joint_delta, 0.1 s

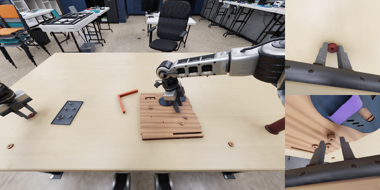R joints 93 22 -116 86 -84 96 2, 423 -182 813, -24 -43 -87, 87 -50 0, 36. L joints 75 75 -95 63 -84 71 -132, 405 580 775, 0 -1 -100, 87 -50 0, 24. Torso joints 352. Base. Head 0 47. Camera 120 0 1225, 68 0 -73, 0 -100 0

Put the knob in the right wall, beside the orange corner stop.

R528520534514533509503500 L528511523513523557496495 B500500500
